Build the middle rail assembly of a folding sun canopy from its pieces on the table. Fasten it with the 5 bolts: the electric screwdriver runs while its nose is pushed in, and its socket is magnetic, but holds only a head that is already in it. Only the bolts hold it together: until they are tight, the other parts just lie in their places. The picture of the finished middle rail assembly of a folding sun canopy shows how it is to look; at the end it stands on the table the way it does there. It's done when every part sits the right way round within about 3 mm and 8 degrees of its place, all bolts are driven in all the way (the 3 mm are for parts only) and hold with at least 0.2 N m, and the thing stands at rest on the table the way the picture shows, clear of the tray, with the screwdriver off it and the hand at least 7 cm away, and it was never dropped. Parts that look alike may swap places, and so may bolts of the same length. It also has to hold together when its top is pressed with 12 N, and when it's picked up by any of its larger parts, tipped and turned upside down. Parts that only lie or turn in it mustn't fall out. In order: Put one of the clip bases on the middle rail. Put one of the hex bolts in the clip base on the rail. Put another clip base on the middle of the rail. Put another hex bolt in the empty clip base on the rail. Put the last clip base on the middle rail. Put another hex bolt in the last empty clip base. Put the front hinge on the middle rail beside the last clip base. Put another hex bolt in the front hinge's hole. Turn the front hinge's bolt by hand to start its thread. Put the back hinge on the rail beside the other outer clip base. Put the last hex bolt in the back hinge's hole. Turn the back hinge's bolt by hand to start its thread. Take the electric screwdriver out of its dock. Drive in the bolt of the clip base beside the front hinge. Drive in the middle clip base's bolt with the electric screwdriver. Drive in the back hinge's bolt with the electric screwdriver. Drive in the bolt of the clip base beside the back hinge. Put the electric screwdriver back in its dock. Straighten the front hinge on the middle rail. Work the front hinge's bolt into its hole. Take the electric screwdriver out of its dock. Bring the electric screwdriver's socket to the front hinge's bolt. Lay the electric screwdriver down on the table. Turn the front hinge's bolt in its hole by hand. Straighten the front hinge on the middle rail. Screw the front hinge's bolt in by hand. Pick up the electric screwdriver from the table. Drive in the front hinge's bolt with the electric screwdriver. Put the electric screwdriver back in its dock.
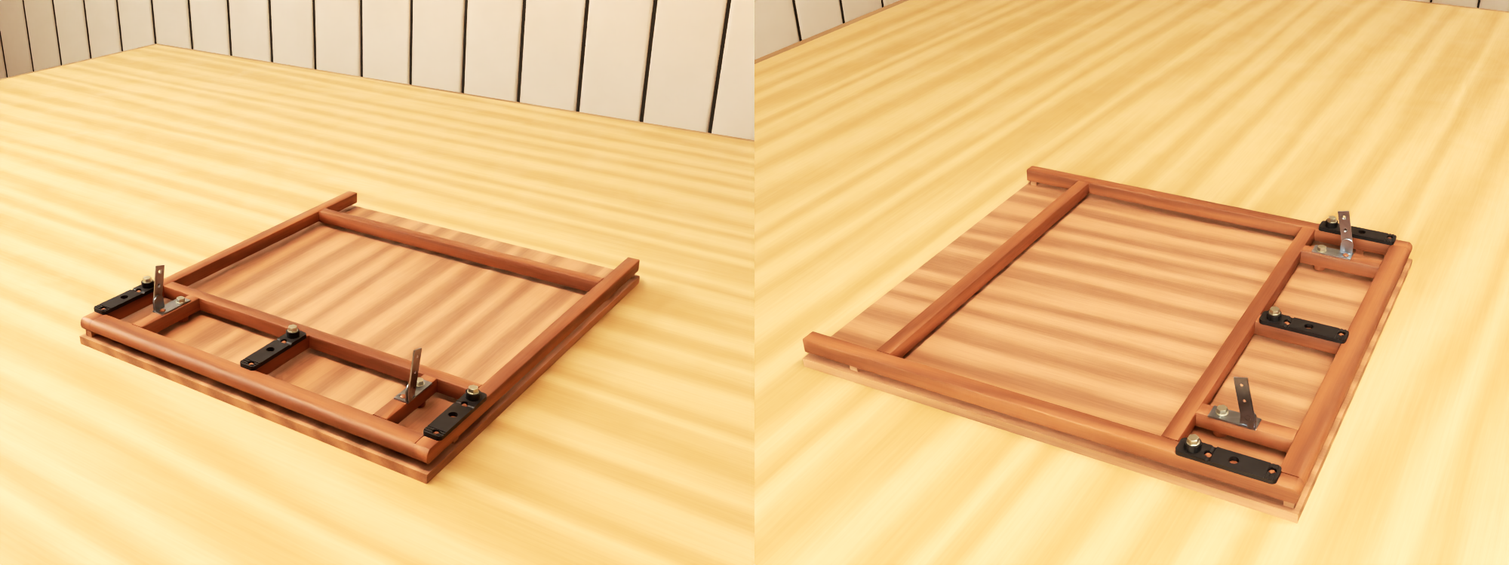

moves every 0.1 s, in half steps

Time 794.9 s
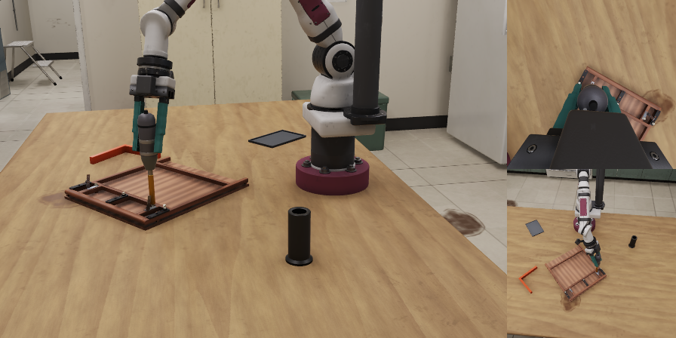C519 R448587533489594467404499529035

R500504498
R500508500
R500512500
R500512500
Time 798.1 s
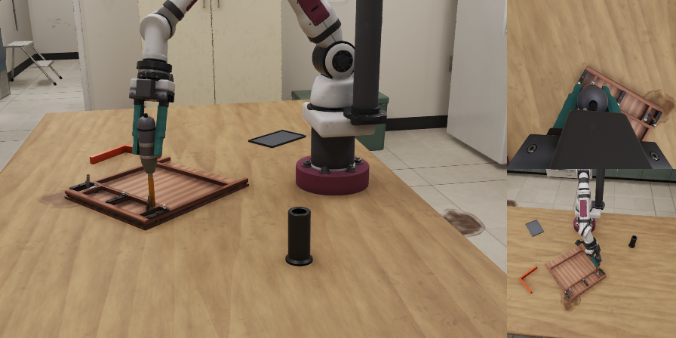C519 R448589533489594467404499529035

hold
hold
R500506500
hold
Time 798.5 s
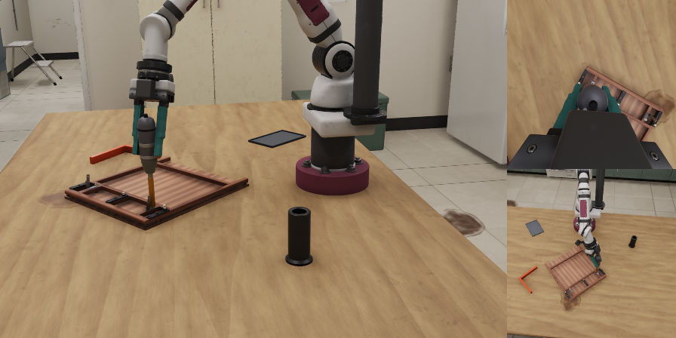C519 R448589533489594467404499529035

hold
hold
R502506500
hold
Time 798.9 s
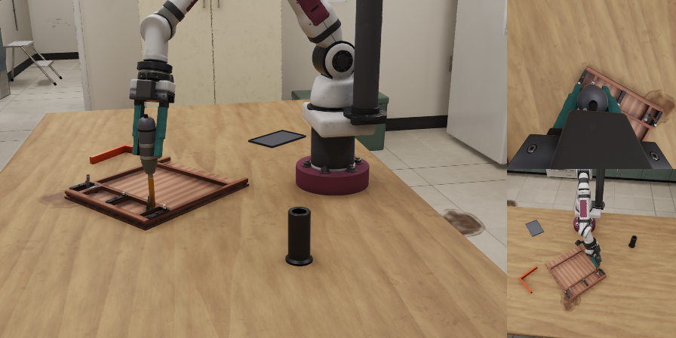C519 R448590533489594467404499529035

hold
hold
hold
hold
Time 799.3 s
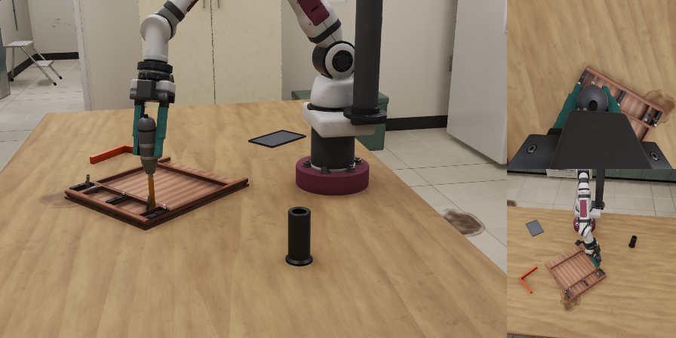C519 R448590533489594467404499529035

hold
R500506500
hold
hold
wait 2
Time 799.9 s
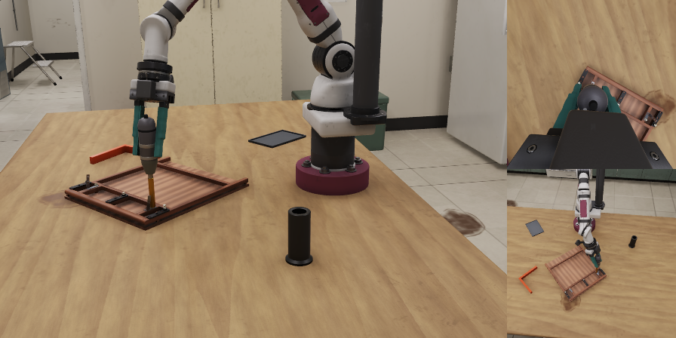C519 R448590533489594467404499529035

hold
R502506498
hold
hold
hold
